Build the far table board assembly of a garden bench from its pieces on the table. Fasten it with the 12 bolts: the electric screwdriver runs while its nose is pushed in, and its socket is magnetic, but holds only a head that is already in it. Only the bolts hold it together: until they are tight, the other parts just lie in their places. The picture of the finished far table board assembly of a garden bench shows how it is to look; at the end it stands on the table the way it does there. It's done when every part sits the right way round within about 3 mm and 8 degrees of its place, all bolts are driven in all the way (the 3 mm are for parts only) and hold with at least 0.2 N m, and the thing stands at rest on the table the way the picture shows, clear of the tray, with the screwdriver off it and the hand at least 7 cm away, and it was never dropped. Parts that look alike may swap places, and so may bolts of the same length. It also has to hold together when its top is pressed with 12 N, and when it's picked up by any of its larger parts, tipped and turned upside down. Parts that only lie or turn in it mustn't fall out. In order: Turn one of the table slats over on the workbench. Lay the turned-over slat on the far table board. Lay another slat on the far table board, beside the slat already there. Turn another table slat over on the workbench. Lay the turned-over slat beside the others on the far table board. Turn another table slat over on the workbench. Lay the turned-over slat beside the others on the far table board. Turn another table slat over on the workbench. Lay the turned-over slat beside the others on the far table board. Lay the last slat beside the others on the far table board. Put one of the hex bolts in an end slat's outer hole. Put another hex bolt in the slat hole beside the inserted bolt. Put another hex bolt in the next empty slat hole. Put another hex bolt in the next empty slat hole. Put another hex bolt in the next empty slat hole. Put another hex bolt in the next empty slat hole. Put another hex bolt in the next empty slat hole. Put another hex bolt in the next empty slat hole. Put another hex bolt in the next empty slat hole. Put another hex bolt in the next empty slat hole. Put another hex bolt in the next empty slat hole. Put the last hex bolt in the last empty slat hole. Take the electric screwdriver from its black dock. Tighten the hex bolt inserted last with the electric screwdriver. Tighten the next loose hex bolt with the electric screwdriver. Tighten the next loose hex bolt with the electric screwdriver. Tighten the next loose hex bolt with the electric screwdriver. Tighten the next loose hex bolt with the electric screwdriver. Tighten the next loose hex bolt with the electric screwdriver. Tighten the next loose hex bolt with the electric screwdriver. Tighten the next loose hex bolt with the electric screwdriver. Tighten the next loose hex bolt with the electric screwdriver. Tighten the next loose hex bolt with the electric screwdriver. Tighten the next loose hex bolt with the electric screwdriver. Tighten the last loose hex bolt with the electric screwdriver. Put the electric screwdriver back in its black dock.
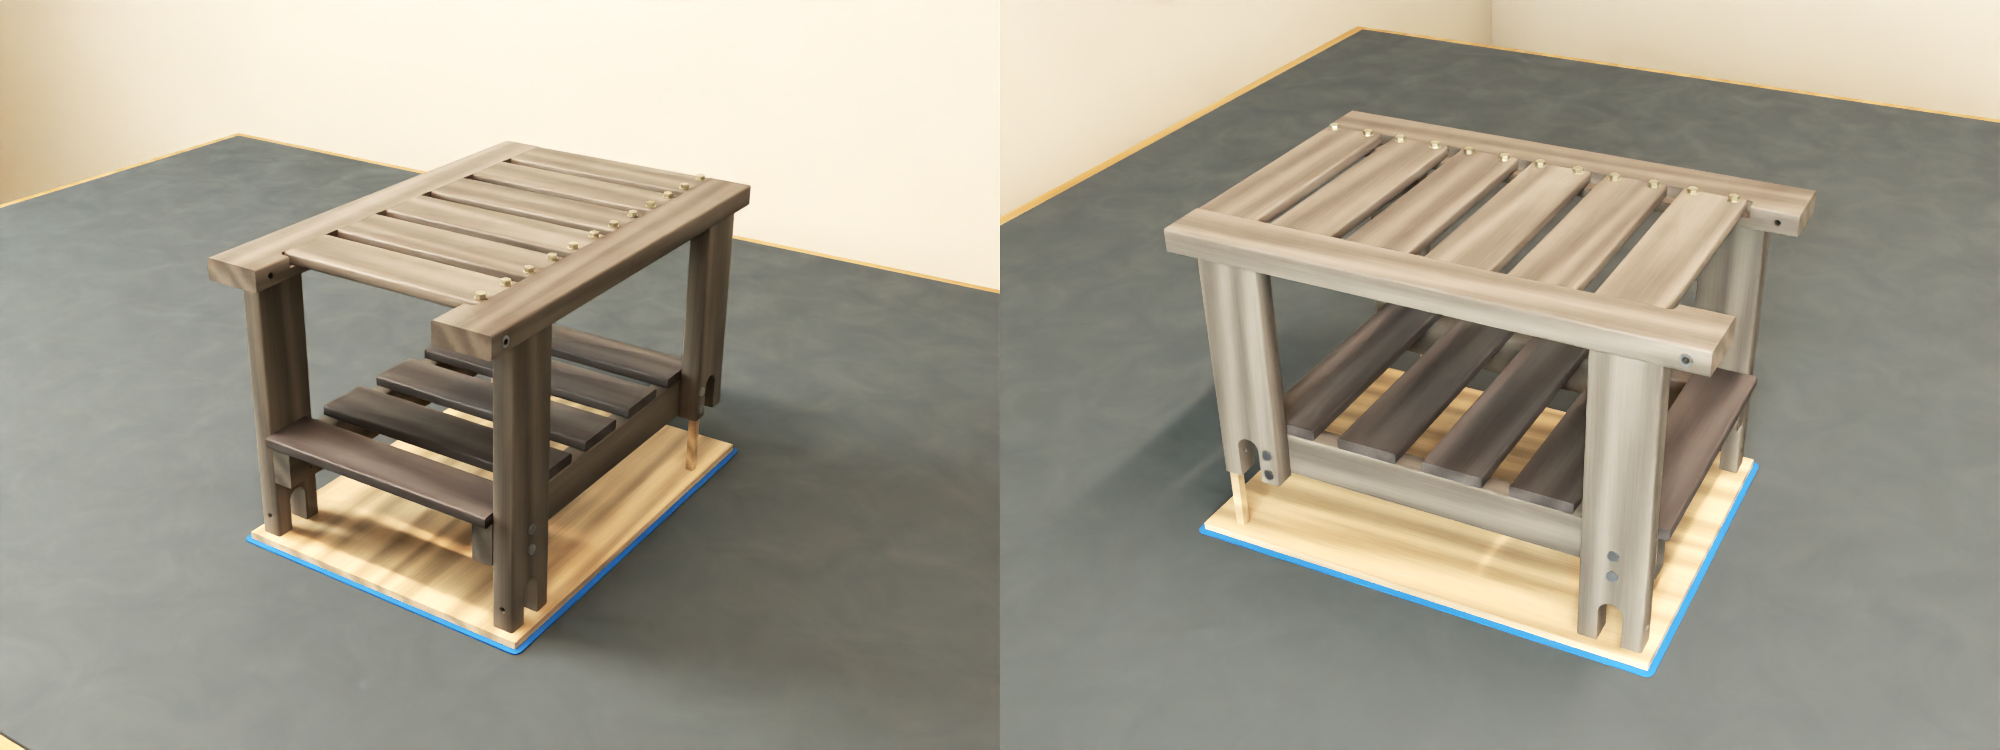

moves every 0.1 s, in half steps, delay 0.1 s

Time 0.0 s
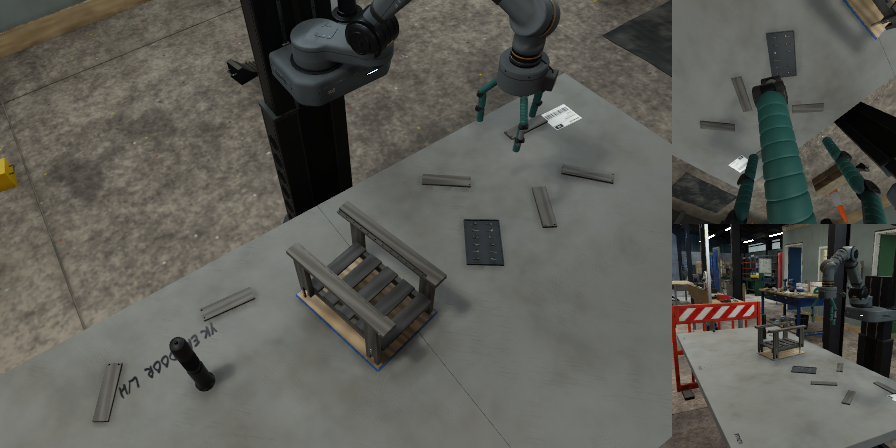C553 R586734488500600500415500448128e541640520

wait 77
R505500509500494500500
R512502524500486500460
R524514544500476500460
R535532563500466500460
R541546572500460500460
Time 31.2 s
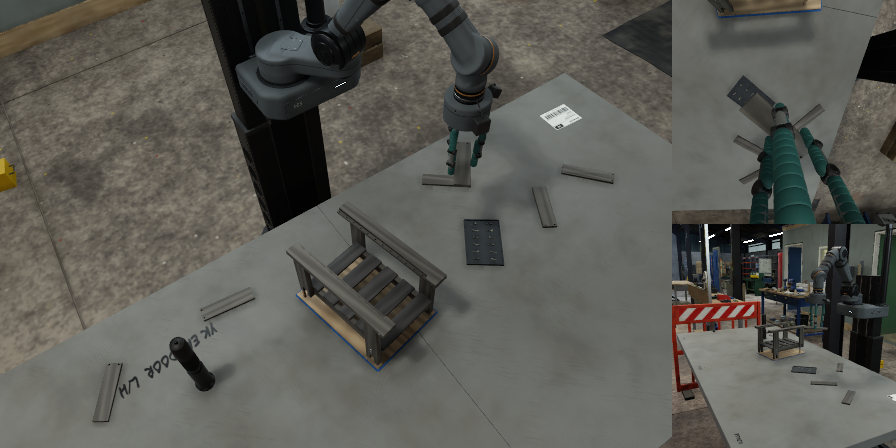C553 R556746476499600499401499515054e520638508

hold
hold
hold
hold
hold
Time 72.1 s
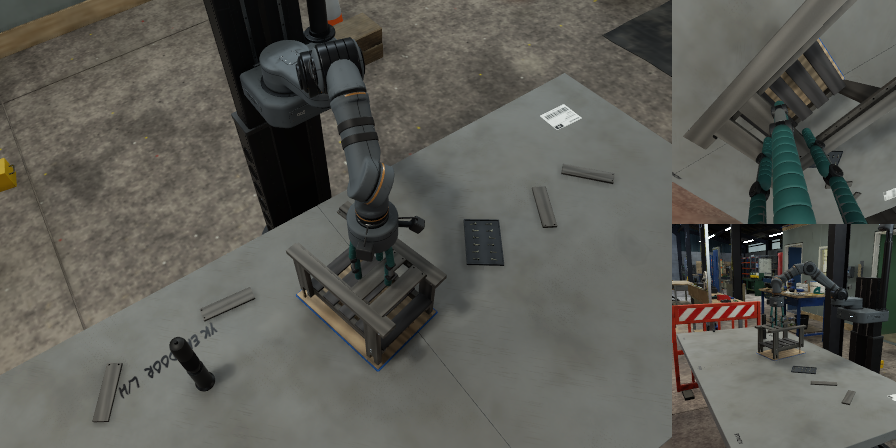C553 R502758409500600500431500573061e490661461

hold
R500498500497500498500
R499496502490500490500
R498494503485500486500
R496494505485500486500
R499496502489500489500
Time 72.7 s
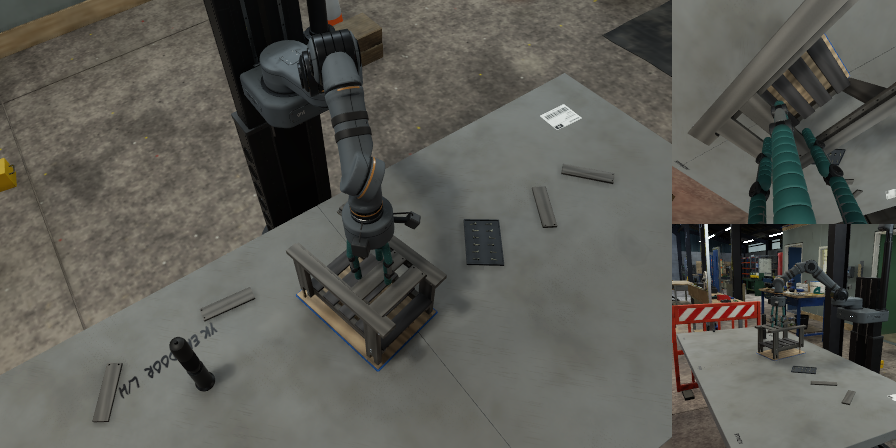C553 R502757410507599493431510572061e487655466

R502498497
R504500495
R505500494
R505500494
R506500495
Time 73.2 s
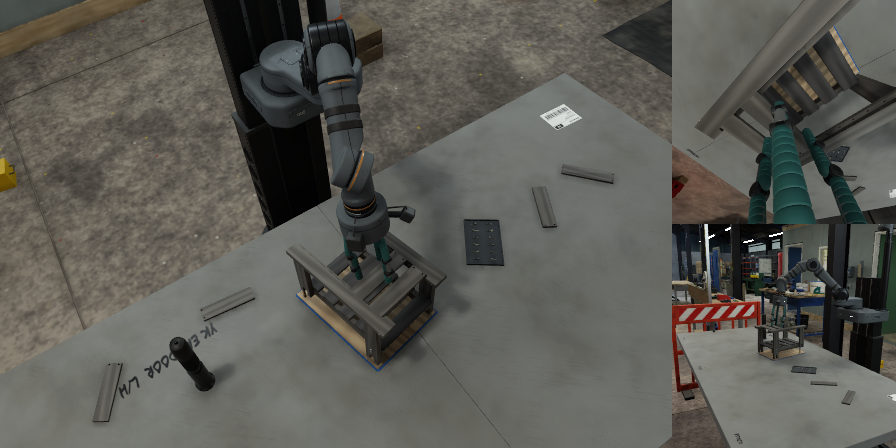C553 R503757409511599489432515572061e487655467

R505502494
R505502494
hold
R501500498
hold
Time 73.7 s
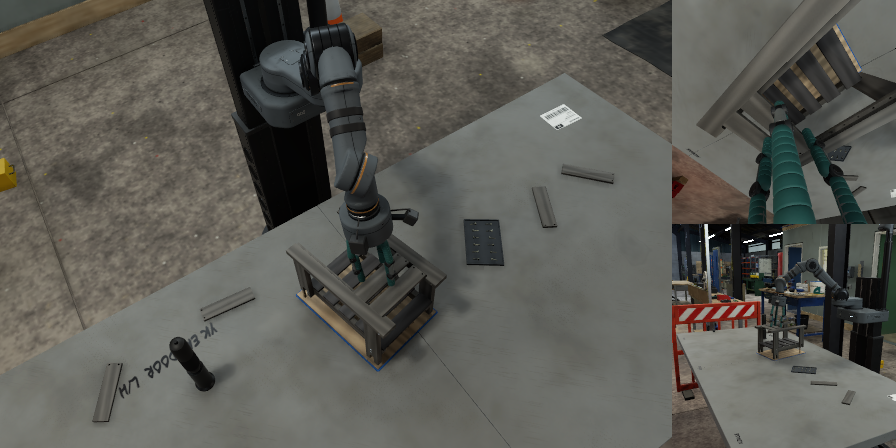C553 R504757407511599489432515572061e487656466

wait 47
R500498500
R498496503
R492490504
R483476502499498502500
R463466499500492503510
R436464498502484504500
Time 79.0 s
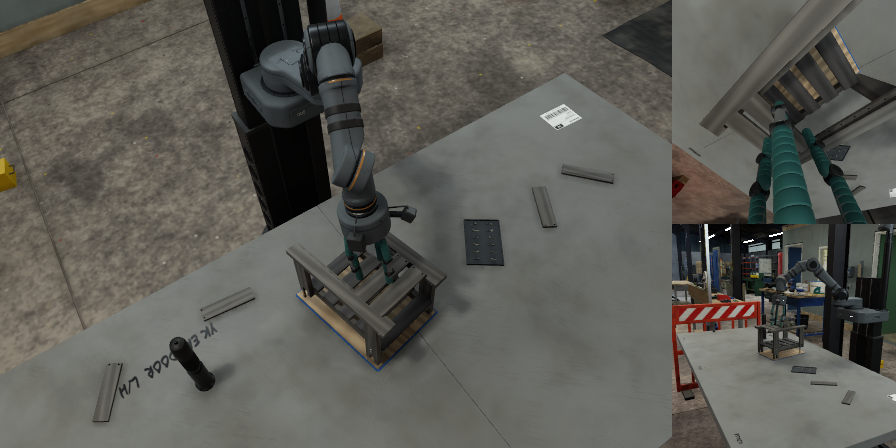C553 R501754408511599489431515571061e485653468

R411468497502480504500
R400470499502478504500
R396470498502476504500
R398470497502476507500
R400472496502476507500
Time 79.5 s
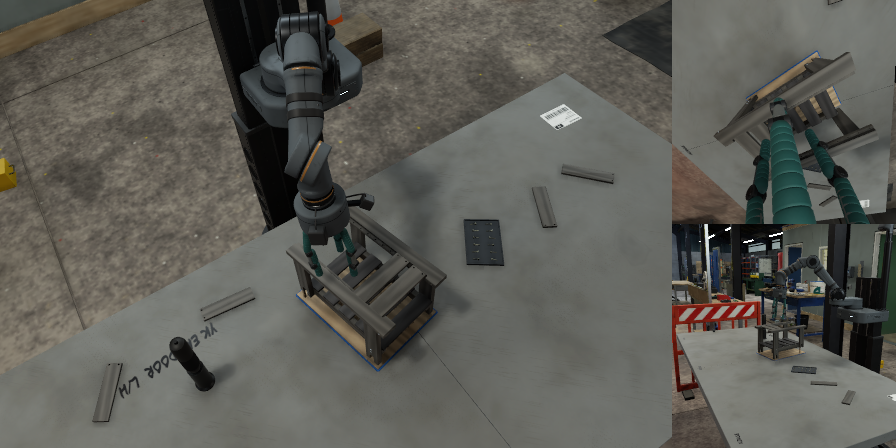C553 R476745407509599491418512556071e470649468

R402472495504478505500
R411474497502480504500
R433480499500484503500
R457488500500490503500
R483496499
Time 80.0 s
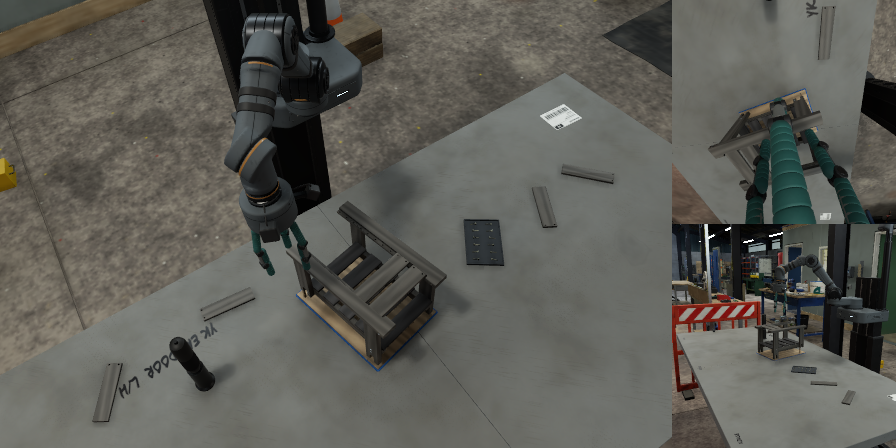C553 R454738407506600494409508540071e458648467

R497500500502500501500
hold
R500500500
B500499500
B500493500
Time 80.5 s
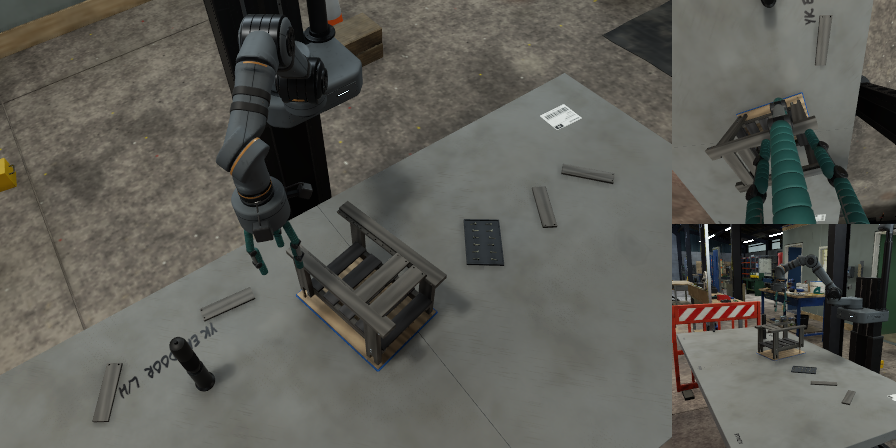C553 R453738407506600494408507539071e458648466

B500483500
B500471500
B500460500
B500450500
B500443501
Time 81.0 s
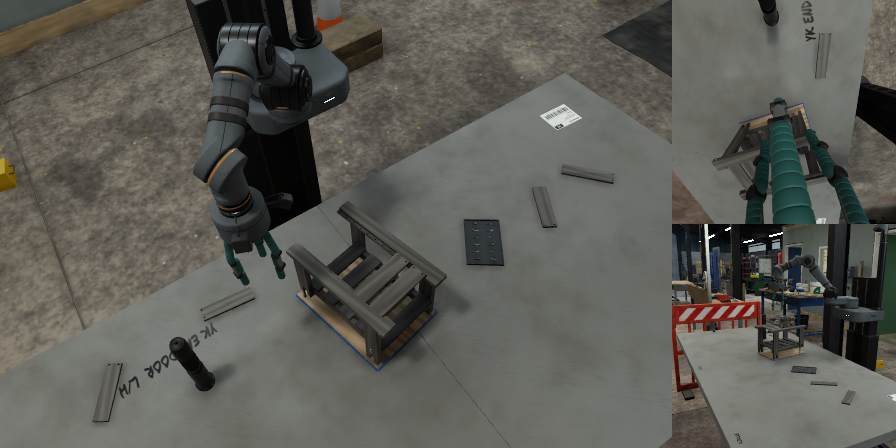C553 R439738398505600494408507539071e444648458

B500438501
B500435501
B500434500
B500435500
B500438500
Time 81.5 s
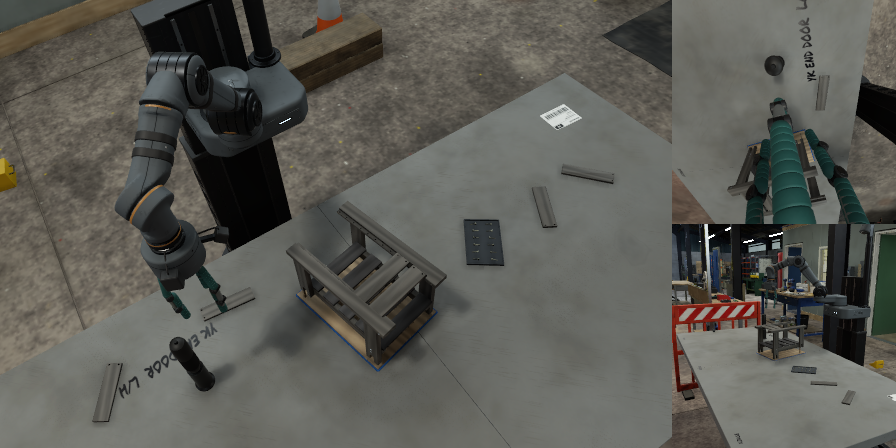C553 R409738379506600494408507539071e414648439

B500444501
B500451501
B500460500
B500470500
B500481500
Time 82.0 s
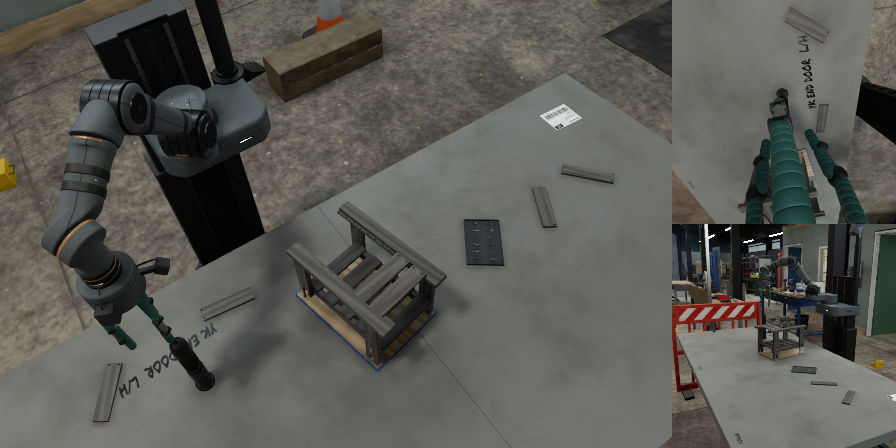C553 R388738366506600495408508539071e393648426

hold
hold
hold
hold
hold
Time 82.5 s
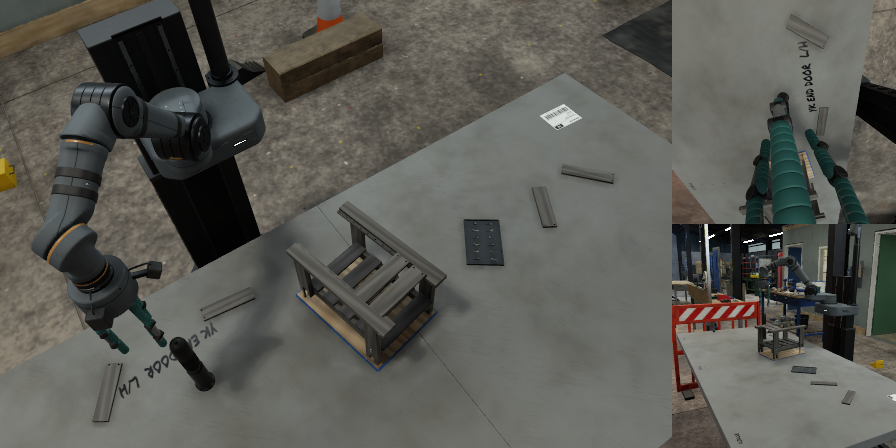C553 R388738365505600494408507539071e392648425

hold
hold
hold
hold
hold
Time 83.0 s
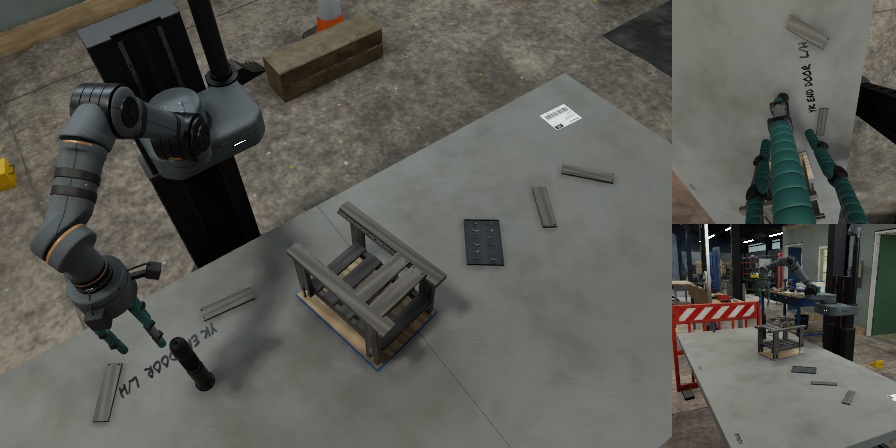C553 R387738365506600494408507539071e392648425

hold
R493504499500498500500
R476514499500494500500
R453528499502490501500
R430540499502486504500
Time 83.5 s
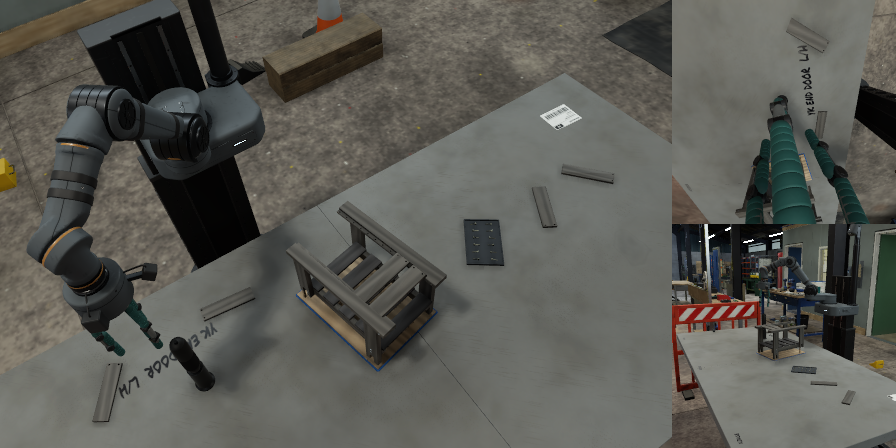C553 R382741365505600495407507535071e389649424

R418552498502482504500
R416558498500480503500
R418564498500480503500
R423570498502482504500
R430574496500484503500
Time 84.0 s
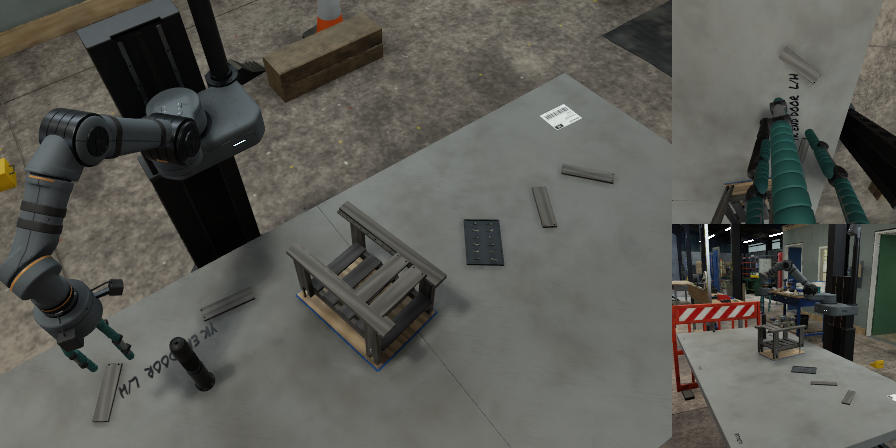C553 R360757365503600498402503518071e375657416

R432578496500484503500
R435580495500486503500
R438584495500486503500
R441584495500488503500
R447582497500488503500
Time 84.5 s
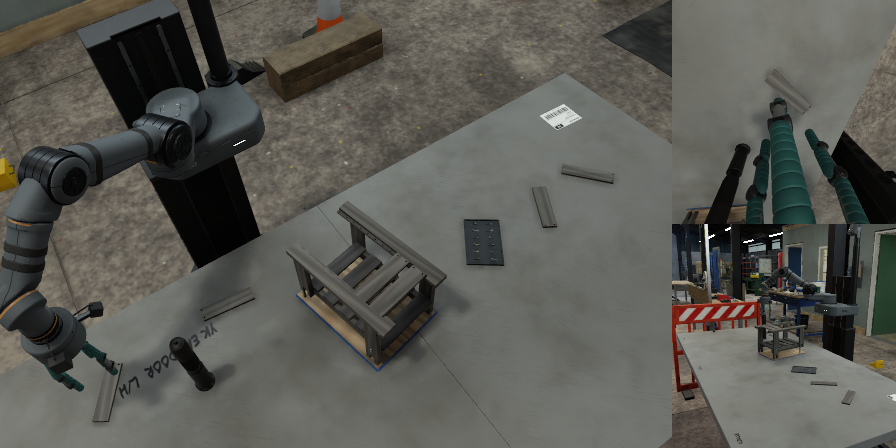C553 R343779364502600500400502505071e362672408

R457572497499490502500
R471556498499494502500
R486536499498496503500
R496516499
hold
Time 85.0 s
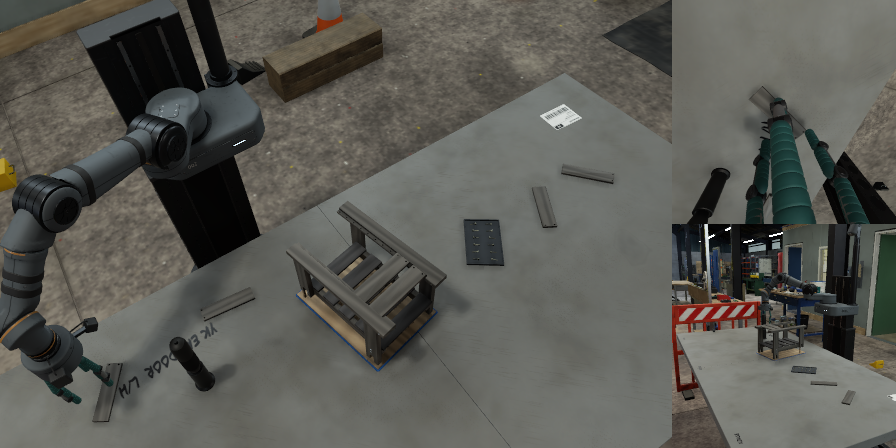C553 R336793363500600500400500499071e356682405

hold
R499500502
hold
hold
hold
hold
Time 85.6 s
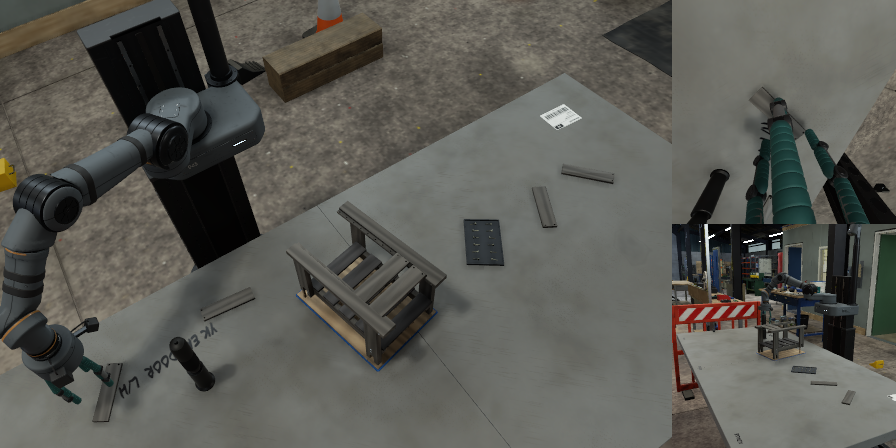C553 R336792363500600500400500499071e356681405

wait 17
R500502503500492500487
R501504508500478500500
R502508517501464498500
R503510522501450498500
R502512524500442500500
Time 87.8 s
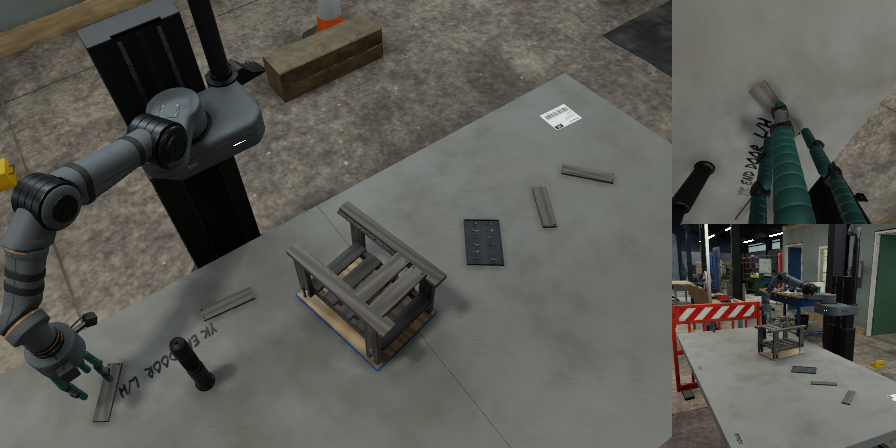C553 R336794367501600500404501474058e356680405

R504512524500440500500
R505512526500440500500
R503510525500440500500
R503510525500440500500
R505512526502440501500
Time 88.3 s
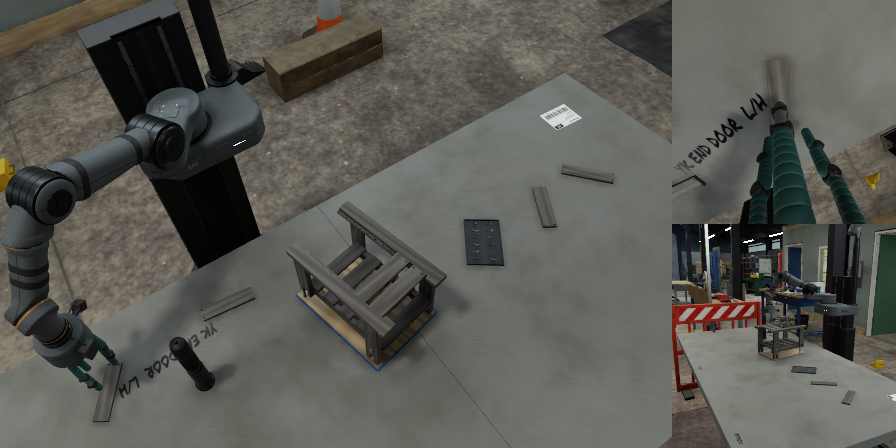C553 R337797373500600500433500426058e354677407

R505512526502440501500
R504512528500440500500
R502512527501442498500
R503512525501442498500
R504516521500450500500
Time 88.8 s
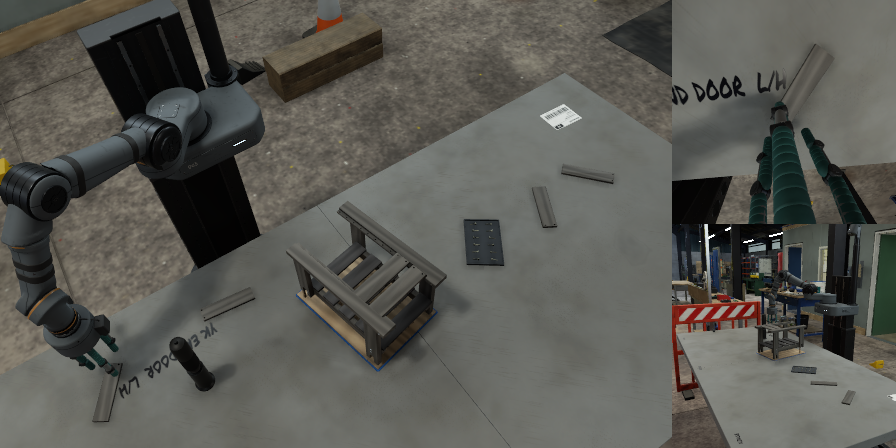C553 R338801380500600500483500402058e352676407

R502520514500466500500
R501524508500480500500
R500524503
R502520501
R500512500500500500500
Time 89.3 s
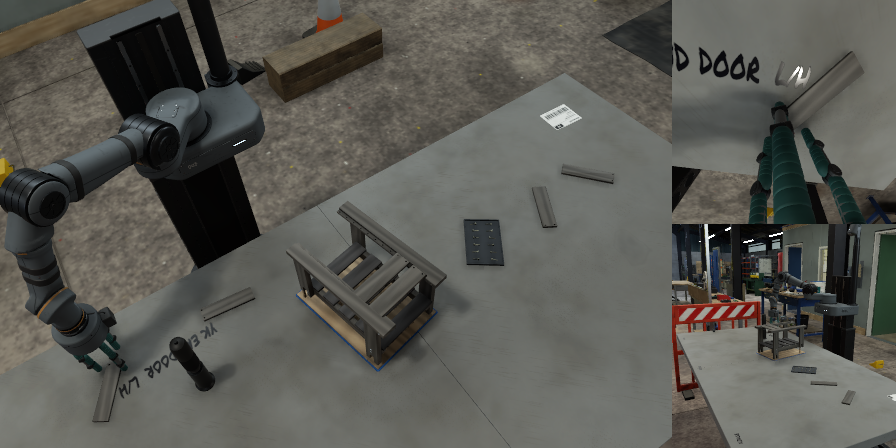C553 R339806383500600500500500400058e351680406

R500508500
R498508499
R498506499500500500484
R500502500
hold
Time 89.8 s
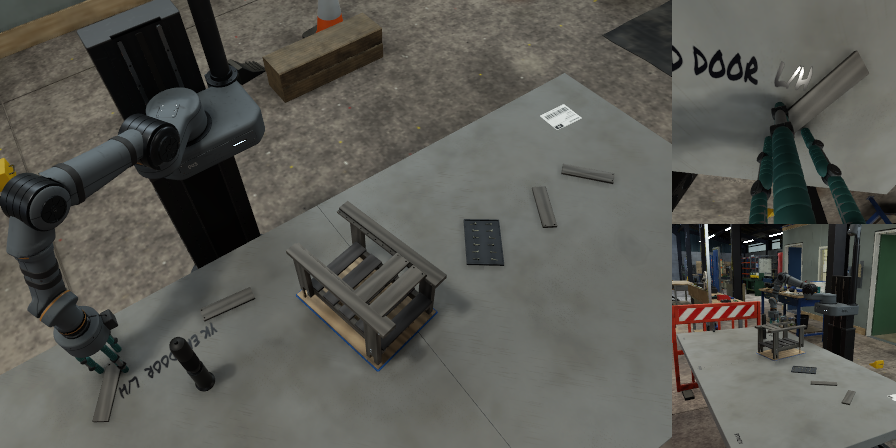C553 R339808382500600500501500400049e350681406

hold
hold
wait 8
R501498498500506500500
R508488493500518500500
R515478487500532500507
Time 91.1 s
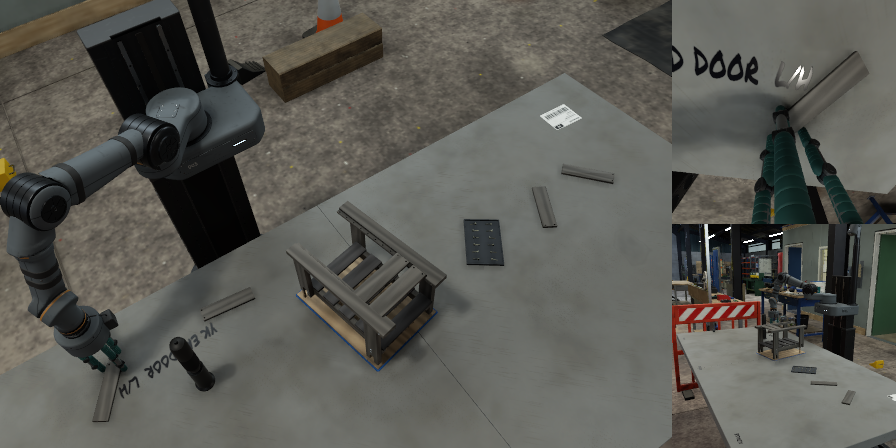C553 R339808382500600500497500400045e351680406

R522480482500546500500
R523490477500554500500
R526496472500562500500
R527494468501568498500
R528490466505572496500
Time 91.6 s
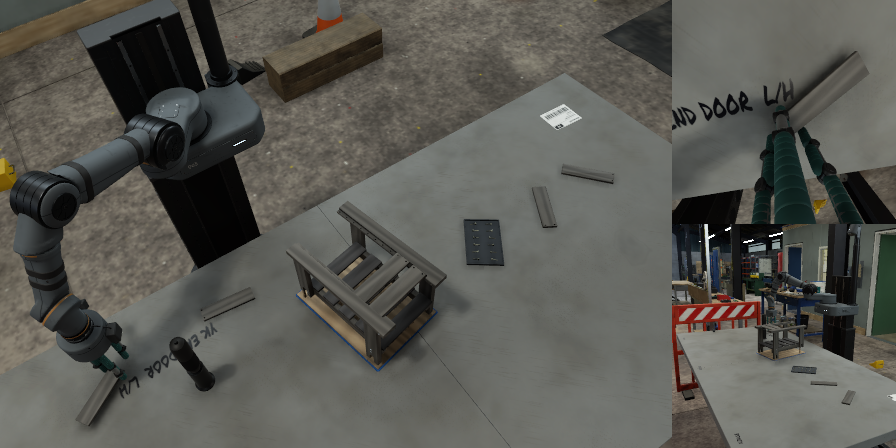C553 R345804376500600500451501413045e358680404

R528480464510576490500
R526464460516578477500
R523448460521580460500
R520434457518580443500
R519430459513576434500
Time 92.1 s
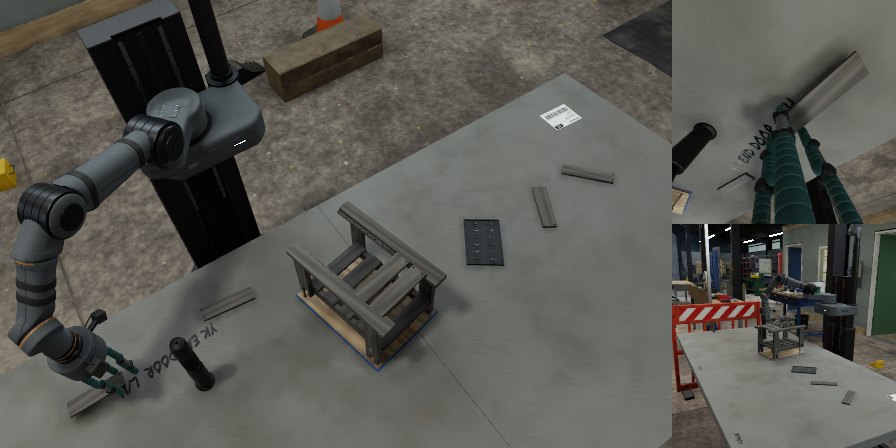C553 R352794366524597509408526469045e351688403

R515430464503572427500
R513434467494568422500
R509442472484562422500
R507452475479556426500
R506466479476548436500
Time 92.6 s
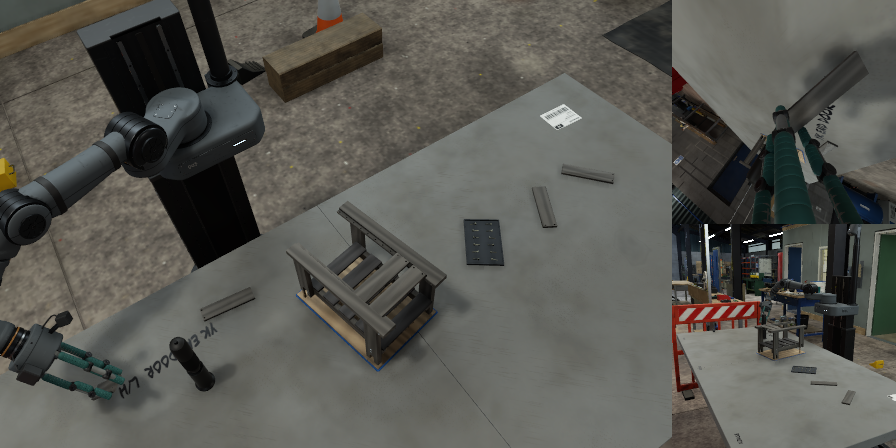C553 R356777357577560476443580517045e327698412

R505482484474538445500
R503498487477520454500
R500508490481506465500
R499514494
R497516500496502495500
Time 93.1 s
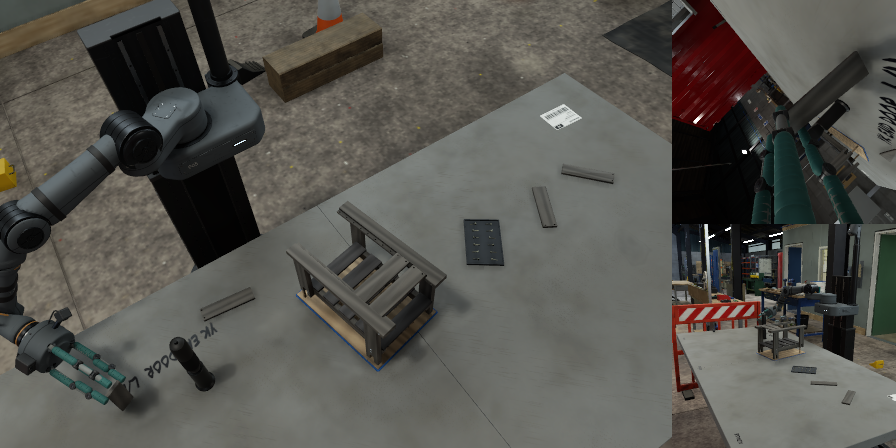C553 R357775354586517452485598509045e321718417

R489508507
R479506514500502503500
R469506517504500505500
R466508522505500509500
R460512525509500517500
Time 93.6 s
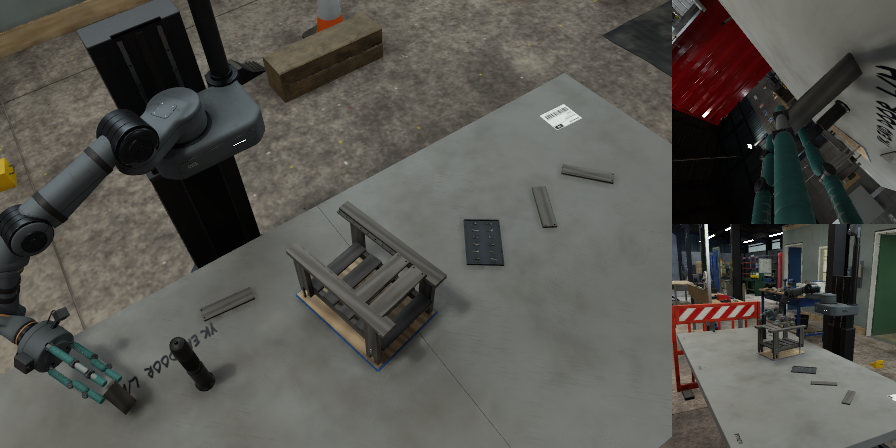C553 R352776356585517451485599509045e317718420

R456516527513500525500
R458522528518498532500
R460526525522498534500
R462534523522498534500
R462540523520498536500
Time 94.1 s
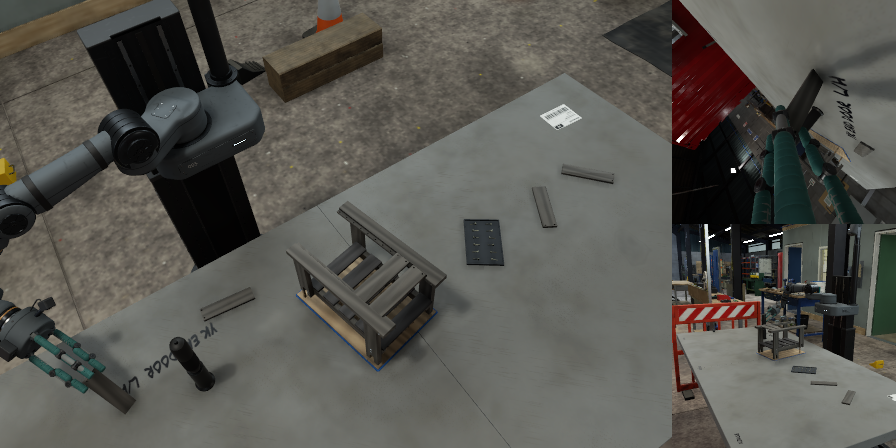C553 R341779363578543455462590522046e315703423

R466546522520498536500
R471550518520498536500
R475552516520500536500
R476550514520500536500
R483550509522500537500
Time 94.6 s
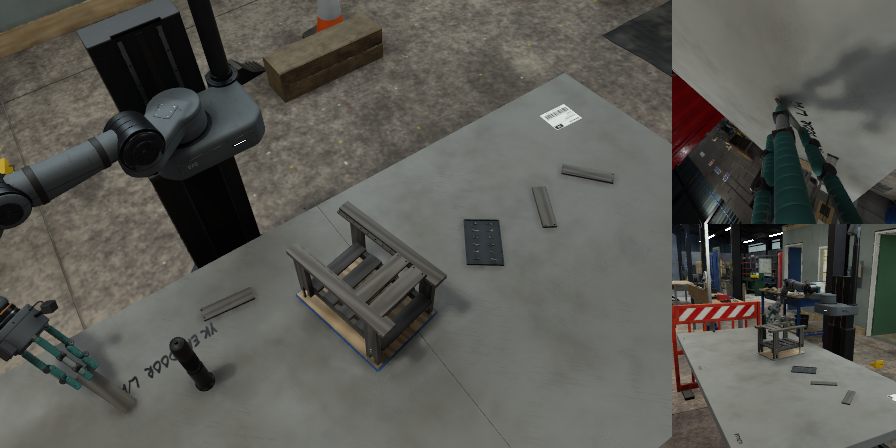C553 R332791368560572465437569536046e321696420

R489548504522500537500
R495542504520500533500
R498534503518500532500
R499528502515500529500
R501524498513500525500
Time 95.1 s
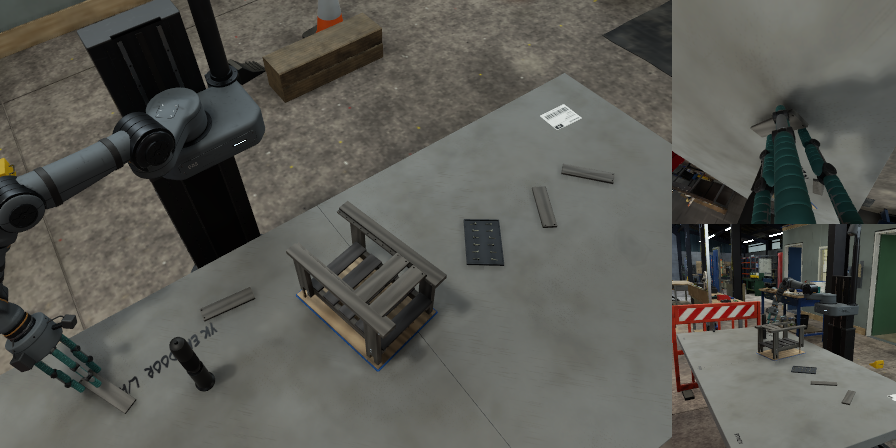C553 R330802369535591480421541546046e333692413

R501518498511500519500
R500512500509498515500
R500508500505498509500
R500506500504500505500
hold
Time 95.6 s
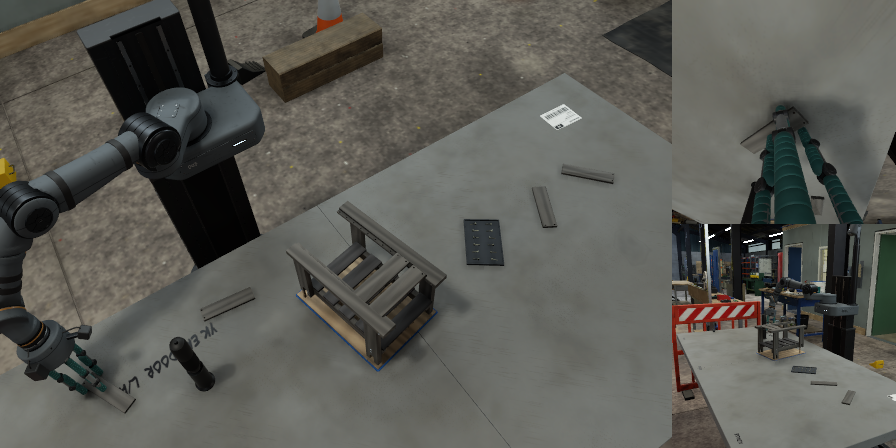C553 R330806369522597487416526548045e339692410

hold
hold
hold
R500500500500500500514
R500500500500500500508
hold
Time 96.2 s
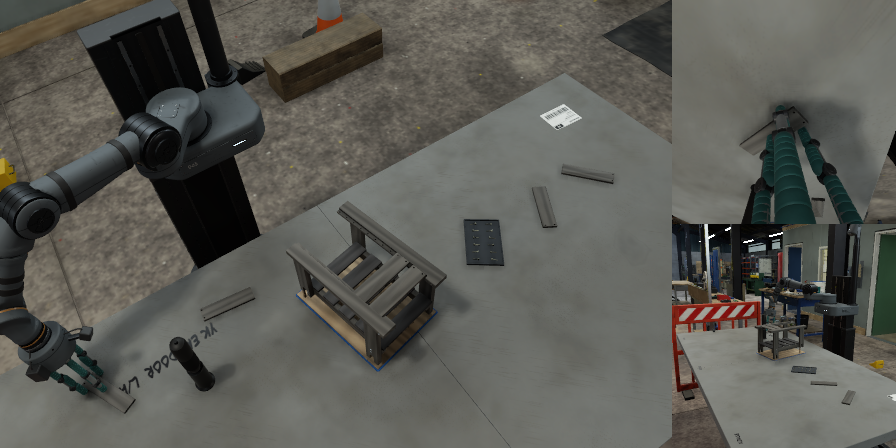C553 R330807369522597488416525548052e339692410

hold
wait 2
R500500500500500500505
R500494500
R501486498
R503476500499492502500
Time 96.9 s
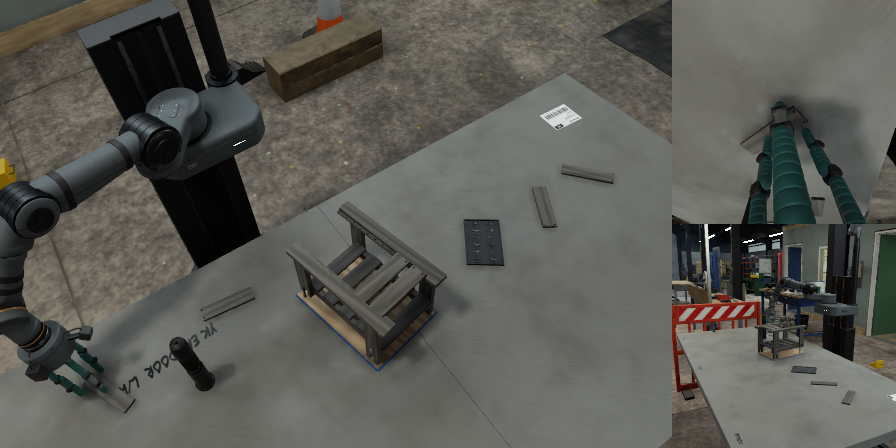C553 R330805369522597488416525548059e339690410

R504470498498480506500
R506472495495462509500
R510478490495442514514
R511484489495432516500
R513486490495428516500
